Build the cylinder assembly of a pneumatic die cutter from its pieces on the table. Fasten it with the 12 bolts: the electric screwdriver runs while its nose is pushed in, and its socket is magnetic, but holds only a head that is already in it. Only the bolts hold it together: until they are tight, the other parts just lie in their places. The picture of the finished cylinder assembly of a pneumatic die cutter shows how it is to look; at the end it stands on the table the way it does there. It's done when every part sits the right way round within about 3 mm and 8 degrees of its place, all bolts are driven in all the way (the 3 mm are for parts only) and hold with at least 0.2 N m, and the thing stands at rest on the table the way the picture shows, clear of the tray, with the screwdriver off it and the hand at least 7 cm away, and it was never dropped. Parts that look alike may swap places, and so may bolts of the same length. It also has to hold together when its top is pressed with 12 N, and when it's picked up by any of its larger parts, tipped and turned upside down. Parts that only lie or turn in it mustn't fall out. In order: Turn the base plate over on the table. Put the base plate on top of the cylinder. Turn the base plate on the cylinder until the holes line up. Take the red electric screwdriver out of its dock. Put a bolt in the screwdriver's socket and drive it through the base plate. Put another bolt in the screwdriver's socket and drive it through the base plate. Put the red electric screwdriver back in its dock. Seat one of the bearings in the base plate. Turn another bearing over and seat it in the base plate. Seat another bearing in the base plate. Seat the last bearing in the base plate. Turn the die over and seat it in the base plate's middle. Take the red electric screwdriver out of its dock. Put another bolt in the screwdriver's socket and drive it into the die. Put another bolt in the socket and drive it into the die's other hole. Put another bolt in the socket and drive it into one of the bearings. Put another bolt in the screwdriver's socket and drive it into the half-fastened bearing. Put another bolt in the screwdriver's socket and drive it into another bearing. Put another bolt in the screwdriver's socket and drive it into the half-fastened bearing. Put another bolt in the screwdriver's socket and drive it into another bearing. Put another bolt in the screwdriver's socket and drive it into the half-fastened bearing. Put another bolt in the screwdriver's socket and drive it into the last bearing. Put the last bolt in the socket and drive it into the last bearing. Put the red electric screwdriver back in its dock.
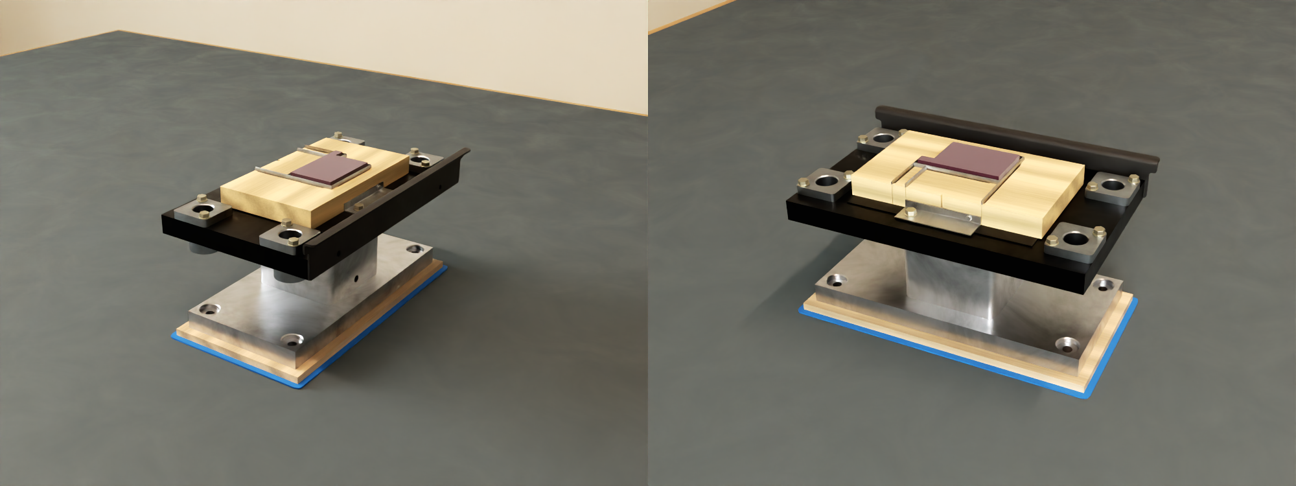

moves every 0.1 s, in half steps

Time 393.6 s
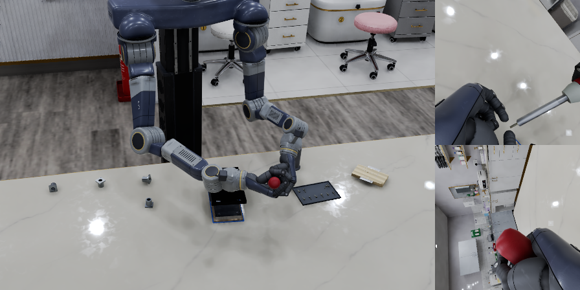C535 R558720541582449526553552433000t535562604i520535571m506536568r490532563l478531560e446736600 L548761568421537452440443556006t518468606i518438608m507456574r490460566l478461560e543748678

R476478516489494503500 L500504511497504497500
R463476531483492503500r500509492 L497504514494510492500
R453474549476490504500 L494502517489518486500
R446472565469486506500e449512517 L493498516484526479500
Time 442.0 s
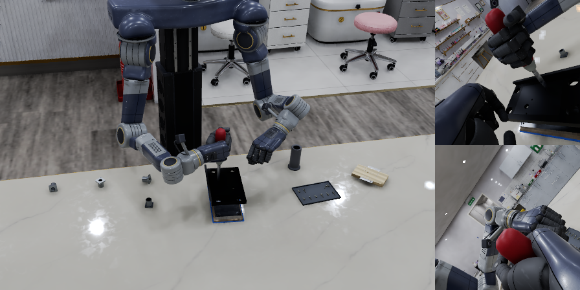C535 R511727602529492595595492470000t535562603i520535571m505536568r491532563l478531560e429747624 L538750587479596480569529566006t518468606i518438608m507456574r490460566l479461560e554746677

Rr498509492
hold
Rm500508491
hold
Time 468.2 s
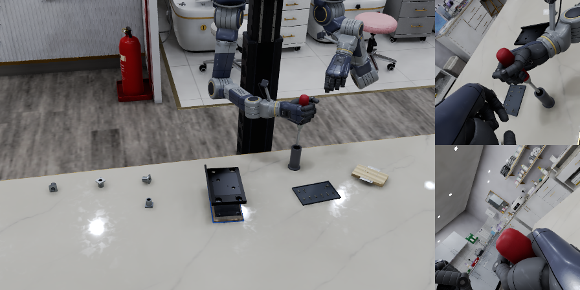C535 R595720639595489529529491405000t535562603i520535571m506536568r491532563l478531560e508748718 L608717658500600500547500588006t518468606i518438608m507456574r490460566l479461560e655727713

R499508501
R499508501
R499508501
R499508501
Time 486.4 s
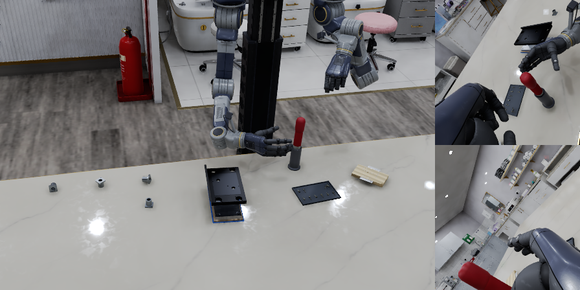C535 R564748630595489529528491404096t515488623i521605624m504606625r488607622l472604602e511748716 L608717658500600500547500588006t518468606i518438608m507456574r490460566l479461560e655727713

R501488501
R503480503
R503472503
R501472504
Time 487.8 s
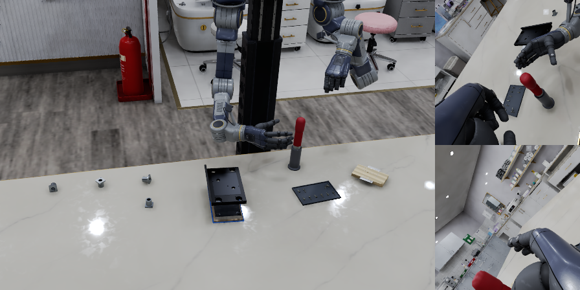C535 R563741630595489529528491405096t515488623i521605624m504606625r488607622l472604602e510748717 L607717658500600500547500588006t518468606i518438608m507456574r490460566l479461560e654727713

B498479500
B498471500
B498464500
B498459500
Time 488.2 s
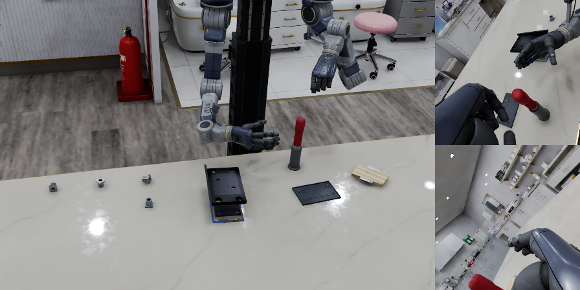C535 R549741628595489529528491404096t515488623i521605624m504606625r488607622l472604602e498748716 L593717656500600500547500588006t518468606i518438608m507456574r490460566l479461560e642727711

B497453500
B497448501
B496443501
B496439500
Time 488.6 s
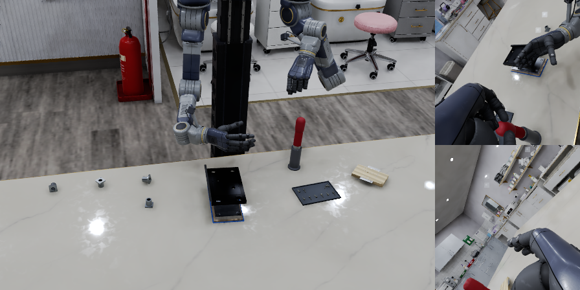C535 R527741625595489529528491405096t515488623i521605624m504606625r488607622l472604602e476748712 L570717653500600500547500588006t518468606i518438608m507456574r490460566l479461560e620727708

B496435500
B496432500
B495430500
B495429500
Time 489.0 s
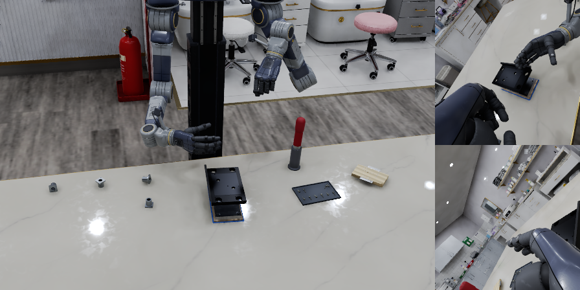C535 R497741621595489529528491405096t515488623i521605624m504606625r488607622l472604602e447748708 L540717649500600500547500588006t518468606i518438608m507456574r490460566l479461560e591727704

B496429501
B496430501
B496431500
B496433500
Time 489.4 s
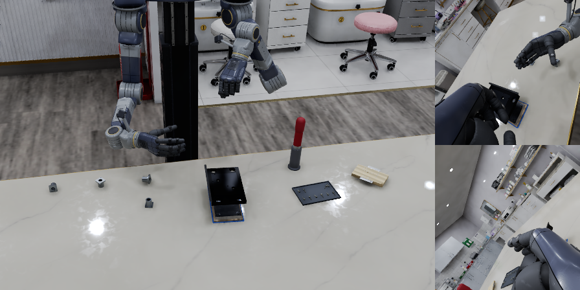C535 R466741616595489529528491405096t515488623i521605624m504606625r488607622l472604602e416748704 L510717644500600500547500588006t518468606i518438608m507456574r490460566l479461560e560727700

B496435500
B496439500
B496443501
B497448501
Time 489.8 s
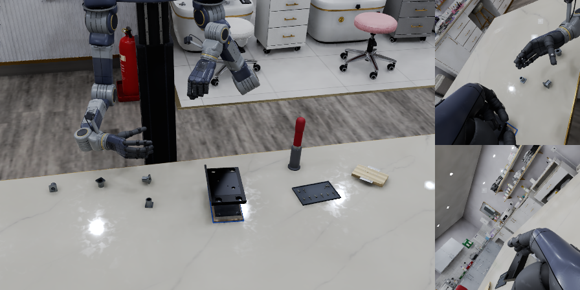C535 R440741613595489530529490405096t515488623i521605624m504606625r488607622l472604602e390748700 L484717641501600500547500588006t518468606i518438608m507456574r490460566l479461560e533727696

B497453500
B497460500
B498466500
B499473500
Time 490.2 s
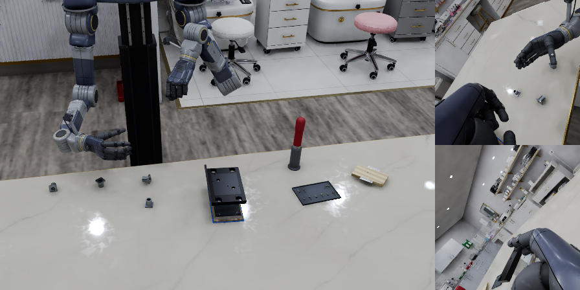C535 R423741610595489530529490405096t515488623i521605624m504606625r488607622l472604602e372748697 L467717638501600500547500588006t518468606i518438608m507456574r490460566l479461560e515727693

B499480500
B499487500
hold
hold
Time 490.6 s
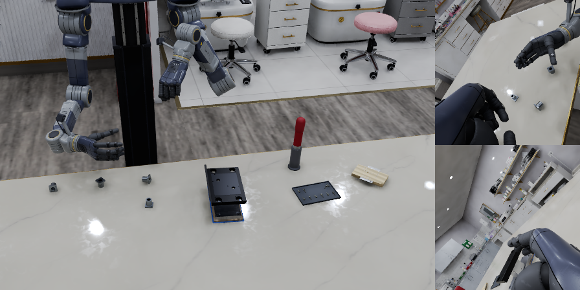C535 R419741609595489530529490405096t515488623i521605624m504606625r488607622l472604602e365748696 L462717637501600500547500588006t518468606i518438608m507456574r490460566l479461560e509727693

hold
hold
hold
hold
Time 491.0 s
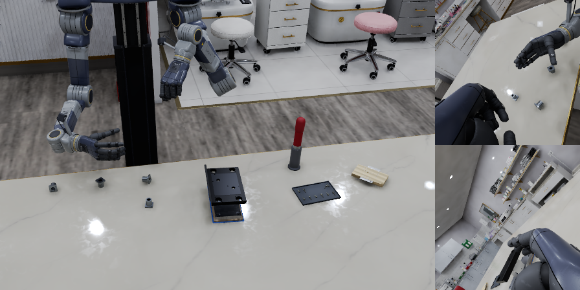C535 R419741609595489530529491405096t515488623i521605624m504606625r488607622l472604602e366748696 L463717637500600500547500588006t518468606i518438608m507456574r490460566l479461560e509727693

hold
hold
hold
hold
hold
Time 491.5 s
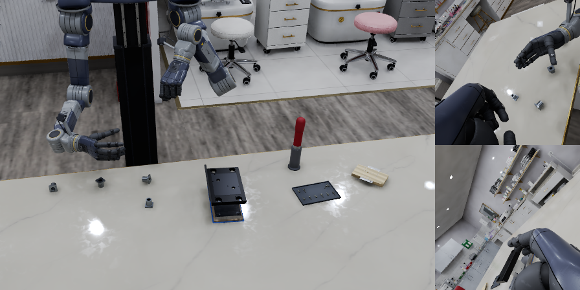C535 R419741609595489530529491405096t515488623i521605624m504606625r488607622l472604602e366748696 L463717637500600500547500588006t518468606i518438608m507456574r490460566l479461560e509727692

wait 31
Rm500498500
Ri498501500m500480499r500489501l500498501
Ri496501499m500456486r500458494l502476507
Ri495500499m501445462r502436467l506446496
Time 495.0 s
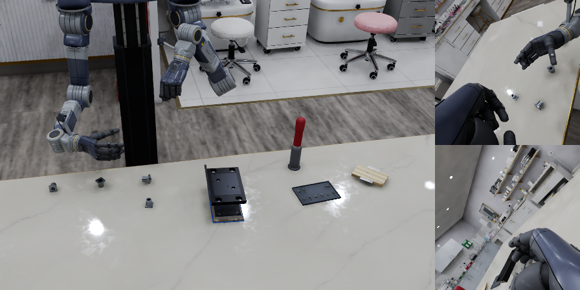C535 R419741609595489530529491405086t515488623i518606624m504572617r487577620l473589608e366748696 L463717637500600500547500588006t518468606i518438608m507456574r490460566l479461560e509727693

Rm502460456r502449448l507439468
Ri498500500r502478454l505463452
Rr501497477l501489463
Rm500499494l500500487
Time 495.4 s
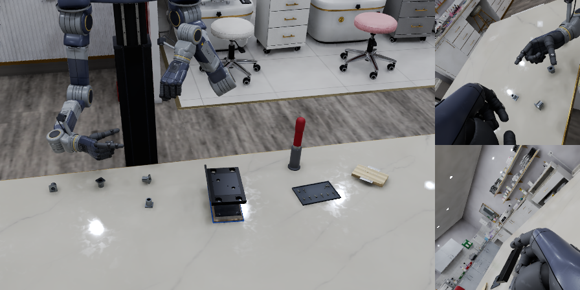C535 R419741609595489530529491405072t515488623i515606624m506543579r490540568l478539562e366748696 L463717637500600500547500588006t518468606i518438608m507456574r490460566l479461560e509727693

Rm500500495r500500498l501500498
Rl501500498
Rl501500498 Lt500502503i499498504m499500503
Rr500500499l500500499 Lt500511512i499486513m499500516
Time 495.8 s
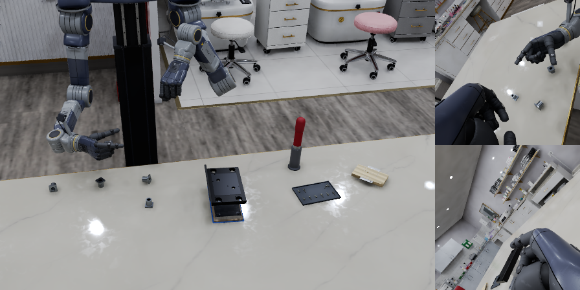C535 R419741609595489530529491405072t515488623i515606624m506544574r490540567l479538560e366748696 L463717637500600500547500588008t518469608i517436611m506456576r490460566l479461560e509727693

Rl500501499 Lt501528518i501471517m498483538
Lt498535514i503465511m498449546
Lt498530505i505472502m501444533
Lt497517498i505486498
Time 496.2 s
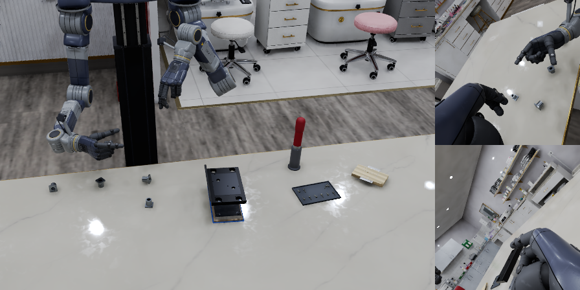C535 R419741609595489530529491405072t515488623i515606624m506544574r490540566l479539560e366748696 L463717637500600500547500588090t516507625i521397625m505407626r490460566l479461560e509727693

Lt499508498m502480500
Li502498500
Lm500495499
hold
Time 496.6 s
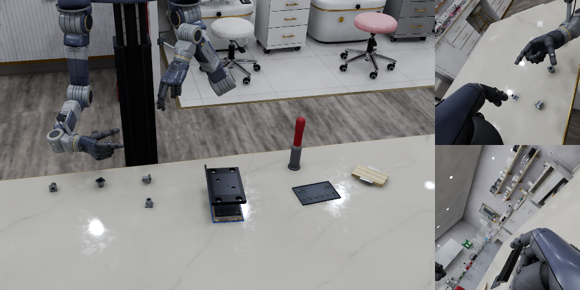C535 R419741609595489530529491405072t515488623i515606624m506544574r490540566l479539560e366748696 L463717637500600500547500588096t515512623i524394624m506394625r490460566l479461560e509727693

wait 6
Rt500501500i500498501
R496500501497498503500t500509502i500485502 L504502504
R492502500493496504500t500512501i500483501 L513508507499500501500
R480506497483494508500t500515501i500487500 L528520511496500501500
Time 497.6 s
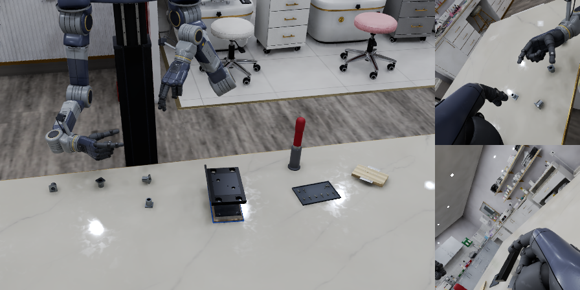C535 R419741609595491531530489405058t515495625i515592626m506544574r490540566l479539560e365748695 L464718638500600499547501588096t515512623i524394624m506394625r490460566l479461560e509728694

R469510497473488515500t500511500i500490500 L547532518494500503500
R462514496465484521500t500511500i500487500 L561542524494500503500
R458516497460482523500t500512500i500487500 L569548524493500504500
R453518496458480525500t500511500i500495500 L571550523493500504500
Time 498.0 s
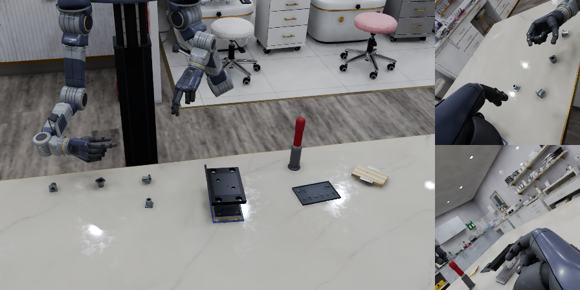C535 R411745608591513540542471414035t515510625i515577625m506544574r490540566l479539560e361745686 L476727642497600495547506588096t515512623i524394624m506394625r490460566l479461560e506738711

R453520493455480528500t500510500i500496500 L571552523492500503500
R452520491453480527500t500503499i500493499r500500499 L571552523492500503500
R452518494456480527500t501516497i502478495m500500497r500501498l500500498 L572552524493502504500
R453520496455480528500t502530491i504467489r500500497 L568548523494502503500
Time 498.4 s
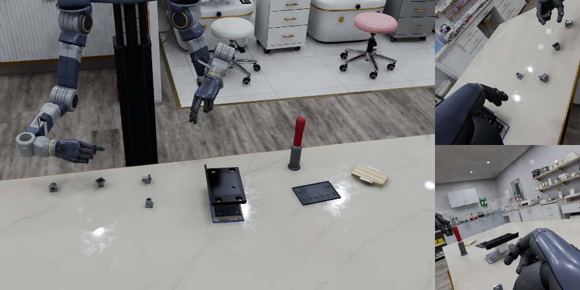C535 R400751607578545543561456434019t515521624i516567624m506543573r490540565l479539559e355740675 L492738646493599488547513587096t515512623i524394624m506394625r490460566l479461560e496745725

R452522494453480527500t503531490i504473489m500500497r500500497l501500497 L562544520493500501500
R452522494455480528500t499489503i498519505m500500502r500500502l500500501 L548534517
R453518496456480527500r500500502 L532522513497500500500
R455516497456480527500m500500503 L517512509499500501500
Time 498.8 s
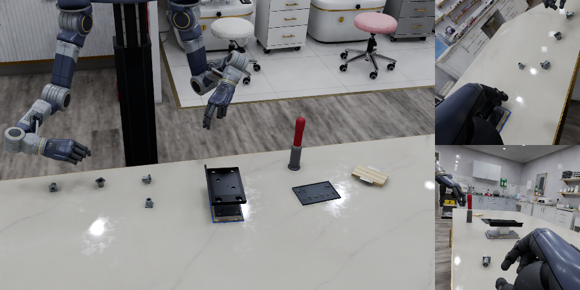C535 R389757605560573533579453461012t516528623i517566625m506543573r490540565l478539558e350736670 L503746649492599485547517587096t515512623i524394624m506394625r490460566l479461560e490747729

R455518500455480528500r500500501 L507504504
R455520500453480527500l501500501
R458518500455480525500t500499500 L500498503
R455520500456480527500
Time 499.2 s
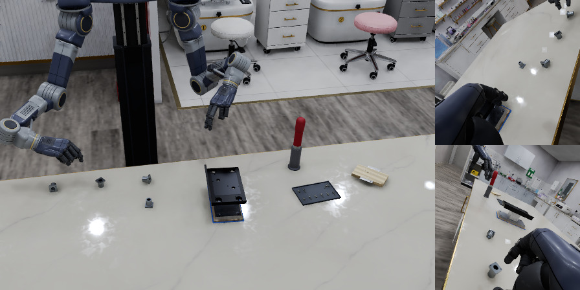C535 R378762604540591512592461489023t515521625i516573626m506543574r490540566l479539560e346735671 L504747650492598484546518587096t515512623i524394624m506394625r490460566l479461560e490747729

R452526500455480528500e479504518
R452526500455480528500
R456524501456480527500
R459524501459482524500
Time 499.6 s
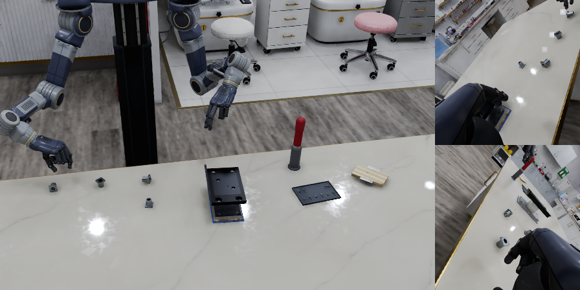C535 R367768602520597484598482513023t515521625i516573626m506543574r490540566l479539560e343737676 L504747650492598485546517587096t515512623i524394624m506394625r490460566l479461560e490747729

R460524500465484521500
R469518500472486517500
R479512501483492511500
R490506501492496506500
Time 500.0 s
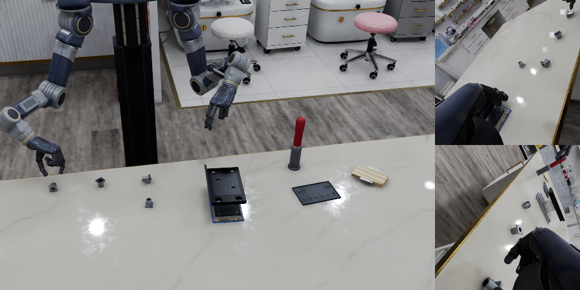C535 R360772601510593465597499524023t515521625i516573626m506543574r490540566l479539560e343739682 L504747650492598485546517587096t515512623i524394624m506394625r490460566l479461560e490747729

hold
hold
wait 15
R499500501
R497504500
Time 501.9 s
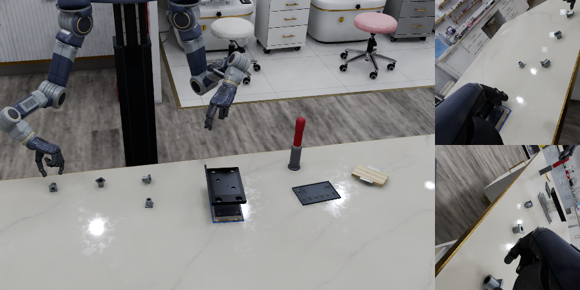C535 R359773601510593464597500525023t515521625i516573626m506543574r490540566l479539560e343739682 L504747650492598485546517587096t515512623i524394624m506394625r490460566l479461560e490747729

R497508497
R500516494
R501524490499502501500
R501530487
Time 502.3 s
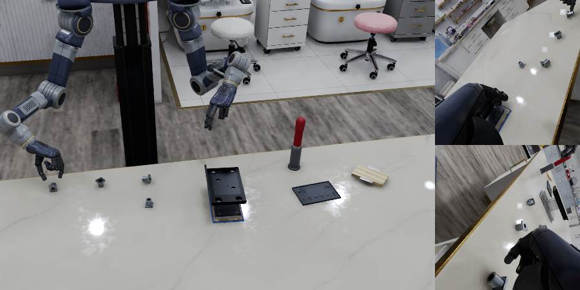C535 R359776599509593464597500525023t515521625i515573626m506543574r490540566l479539560e343739681 L504747650492598485546517587096t515512623i524394624m506394625r490460566l479461560e490747729

R500532489
R500526492
R501516496
R500508497
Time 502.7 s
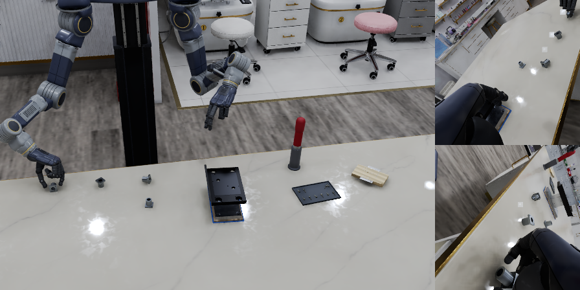C535 R359782597509593464597500524023t515521625i515573626m506543574r490540566l479539560e343738680 L504747650492598485546517587096t515512623i524394624m506394625r490460566l479461560e490747729

R499502499
hold
hold
Rt500506500i500494500
hold
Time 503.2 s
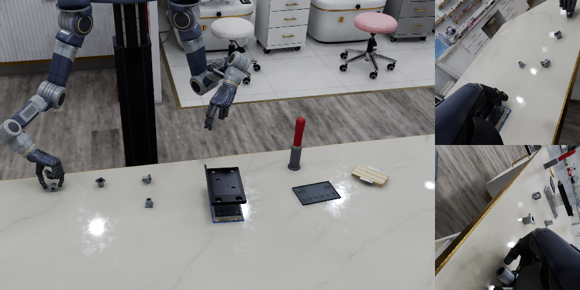C535 R359783597509593463597500524019t515523625i516571626m506543574r490540566l479539560e343738679 L504747650492598485546517587096t515512623i524394624m506394625r490460566l479461560e490747729

Rt500506500i500494500
Rt500505500i500494500
Rt500505500i500494500
Rt500505500i500494500
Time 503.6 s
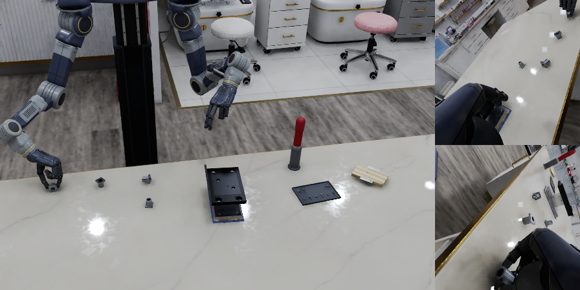C535 R359783597509593463597500524009t515530625i516564626m506543574r490540566l479539560e343738679 L504747650492598485546517587096t515512623i524394624m506394625r490460566l479461560e490747729

Rt500505500i500493500
Rt500502499i500496499
Rt500509497i501490496m500500498r500500498l500500498
Rt501515495i502484494m500500497r500500497
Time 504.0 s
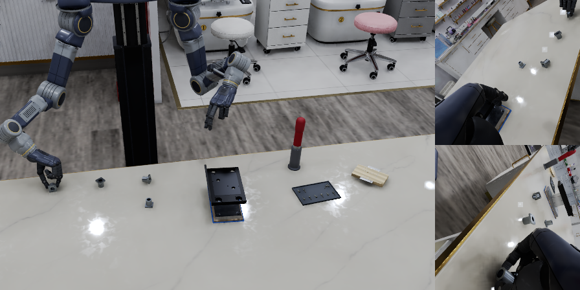C535 R359783597509593463597500524007t515530624i515561625m506544573r490540565l479539559e343738679 L504747650492598485546517587096t515512623i524394624m506394625r490460566l479461560e490747729

Rt502518494i503483494m500500497l501500497
Rt502518494m500500497r500500497
Rm500500497r500500497l501500497
Rm500500497r500500497
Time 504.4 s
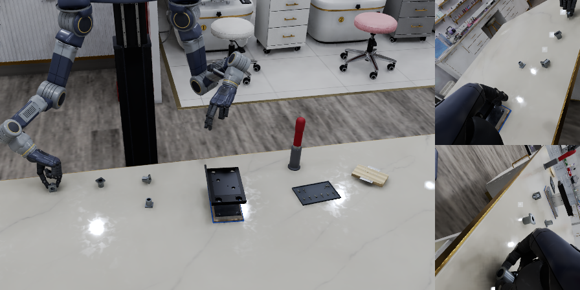C535 R359783597509593463597500524006t515532624i516561626m506544569r490540561l479539555e343738679 L504747650492598485546517587096t515512623i524394624m506394625r490460566l479461560e490747729

Rm500500497r500500497l500500498
Rm500500497r500500497l500500498
Rm500500497l500500498
Rm500500497r500501498l500501498
Rm500500497
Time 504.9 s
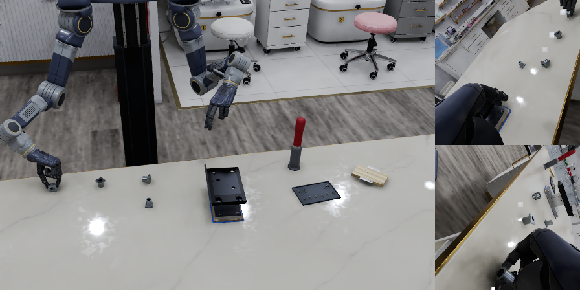C535 R359783597509593463597500524006t515532624i516561626m506544565r490540558l479540553e343738679 L504747650492598485546517587096t515512623i524394624m506394625r490460566l479461560e490747729

Rm500501498l500501499
Rm500501498r499501499l500501499
hold
Rr500501499l500501499
Rr500502499
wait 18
Lt500498501i500505501m500502500
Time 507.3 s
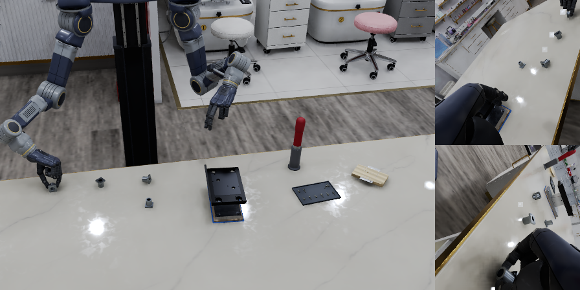C535 R359783597509593463597500524007t515532624i516561626m506545563r490543556l478542551e343738679 L504747650492598485546517587096t515512623i524394624m506394625r490460566l479461560e490747729

R499496501 L494500494503498503500t500490501i500513501m500511500
R499490501 L486500486506496506500t500488501i500514501m500512500
R499482501 L472500474511492509500t500487501i500512500m500512500
R501474504 L458500466517486514500i500511500m500512500
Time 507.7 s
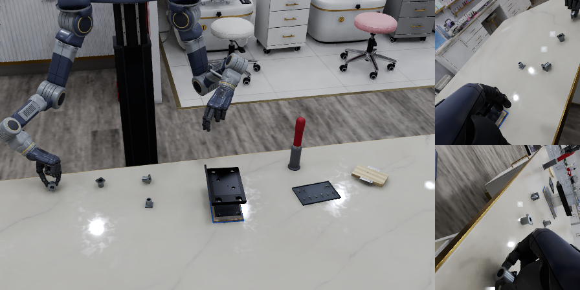C535 R359780597509593463597500524007t515532624i516561626m506545563r490543556l478542551e343738679 L499747645487599491541514590074t515498627i523411626m506408625r490460566l479461560e492747728

R516470507492496503500 L441502452521482518500i500511500m500512500e530488473
R533468510483492506500 L425504439525478523500t500498498i500511500m500512500
R552474513473486510500 L421502435527476524500t500492499i500506500m500512500
R566480516465482513500 L420500436527476527500t500490500i500505500m500505500
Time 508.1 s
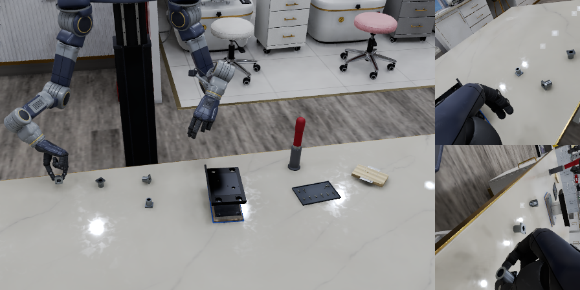C535 R367774598507586450595510531007t515532624i516561626m506545563r490543556l478542551e346741684 L482748633471595507525500597054t515492624i523423626m506423625r490460566l479461560e499743719

R581480521460480514500 L424500440524476527500t500489500i500504500m500505500
R588478523459478515500 L431500445523478526500t500499500i500502500m500502500
R592480524456476515500 L432502443521478527500t500491499i500506499m500507499r500500499l500500499
R590482523456478515500 L425502439520476531500t501480496i499512498m500511497r500500497l500500497
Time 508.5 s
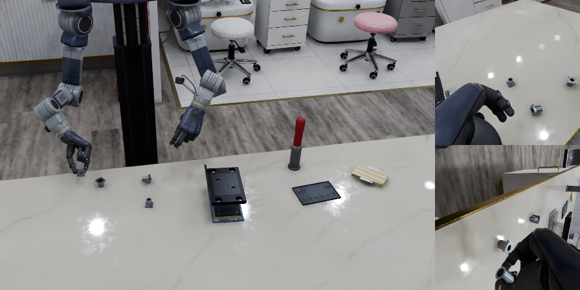C535 R386769602508567426586533539007t515532624i516561626m506545562r490543556l478542551e356747696 L466748620450585517510486598039t515482624i523428625m506429625r490460565l479461559e501739706

R589484521456478515500 L424500440518476533500t502469492i499516496m500515495
R590484520455478517500 L431498445518478530500t499502501i501495501m500495501r500500501l500500501
R595484521453476518500 L434500448517478528500l500500502e487486459
R599484523453476518500 L432506449515478527500i501489502
